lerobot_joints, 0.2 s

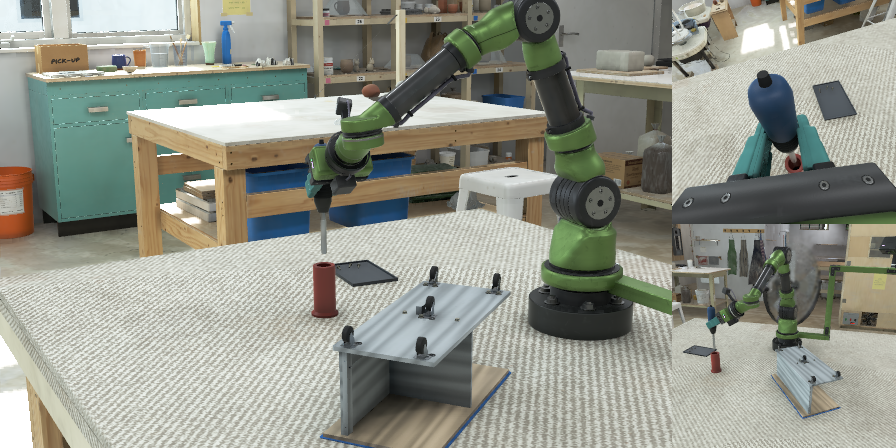R joints 9 16 -4 111 -87 80 -83, 341 -267 228, -13 -84 -53, -99 15 0, 32. Camera 1087 1149 540, -46 -85 -23, -88 48 -2
{"j1.pos": 9.1, "j2.pos": 16.1, "j3.pos": -4.4, "j4.pos": 110.6, "j5.pos": -87.2, "j6.pos": 79.7, "j7.pos": -82.9, "grip.pos": 34}

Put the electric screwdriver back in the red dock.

{"j1.pos": 8.9, "j2.pos": 16.0, "j3.pos": -4.4, "j4.pos": 110.6, "j5.pos": -87.3, "j6.pos": 79.7, "j7.pos": -83.0, "grip.pos": 0}
